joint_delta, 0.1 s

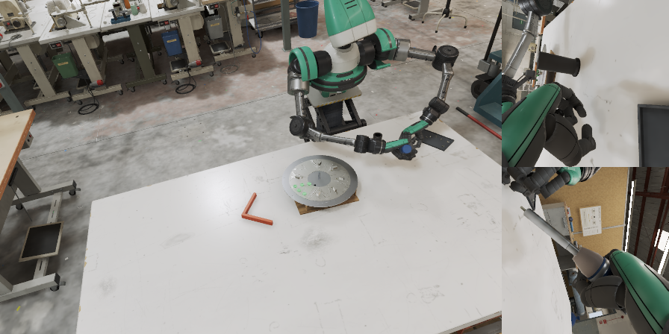R joints 59 18 -35 76 94 -43 -98, 696 24 101, 69 45 -56, -18 86 47, 0, tips 35 64 103, 20 37 69, 6 36 69, -9 32 65, -21 30 63. L joints 90 59 -90 103 116 -44 -97, 541 122 11, 47 -21 -86, 38 93 -2, 4, tips 18 -34 107, 18 -62 110, 6 -43 74, -10 -40 66, -21 -39 60. Torso joints 148. Base. Camera 1562 -770 1064, -75 12 -66, 26 96 -13

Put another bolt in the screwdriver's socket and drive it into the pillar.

R495568510577465497545500t499502499i501507489m500508489r499509488l500509485 L525545468556401570711499t500500499i500503498m500500499r500500500l500500500 B500500500
